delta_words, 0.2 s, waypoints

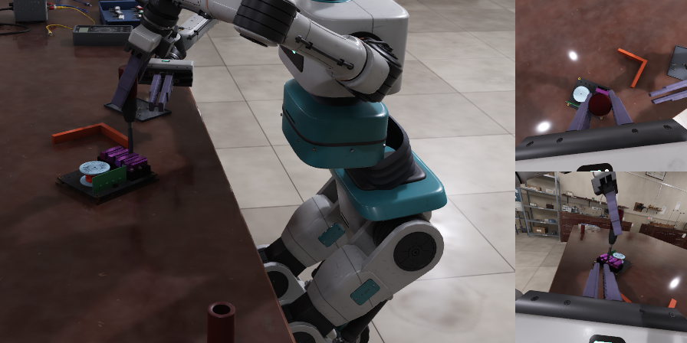R -199 658 1760, -4 21 -98, -100 -1 4, 10. L -250 587 1611, -41 91 10, 23 0 97, 37. Base. Camera 758, 2 42 91, 100 -4 0

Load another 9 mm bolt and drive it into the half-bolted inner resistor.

R right 0 tipaway 0 open 1 L right 1 near 2 tipaway 0 close 12
